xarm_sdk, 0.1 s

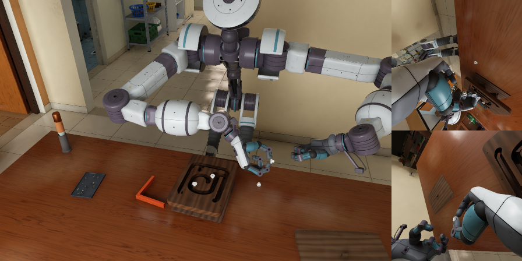R 567 255 188, -18 96 -21, 65 -4 -76, 3, tips 25 40 133, 27 71 135, 9 55 81. L 554 326 217, 34 -91 -24, 84 18 50, 15, tips 24 -33 133, 26 -83 135, 9 -54 92. Base. Camera 1539 244 971, -79 -23 -56, -27 96 -2
right.set_servo_cartesian([567.2, 255.2, 187.6, -105.2, -38.4, 20.1])
right.set_gripper_position(21)
right.move_thumb(24.6, 39.7, 133.1)
right.move_index(27.1, 70.7, 135.3)
right.move_middle(8.8, 55.4, 80.8)
left.set_servo_cartesian([553.5, 326.4, 216.9, 115.5, 56.0, 41.8])
left.set_gripper_position(110)
left.move_thumb(24.3, -32.9, 133.2)
left.move_index(25.6, -83.4, 135.3)
left.move_middle(8.7, -54.0, 92.4)
base.move(0.0, 0.0, 0.0)

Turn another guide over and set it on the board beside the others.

right.set_servo_cartesian([567.6, 252.9, 184.5, -109.8, -35.9, 22.4])
right.set_gripper_position(4)
right.move_thumb(24.8, 43.8, 131.7)
right.move_index(27.7, 66.4, 133.1)
right.move_middle(8.8, 55.2, 81.2)
left.set_servo_cartesian([553.5, 330.6, 221.8, 130.7, 57.7, 59.5])
left.set_gripper_position(111)
left.move_thumb(24.4, -32.6, 133.2)
left.move_middle(8.8, -54.0, 92.3)
base.move(-0.1, 0.0, 0.0)
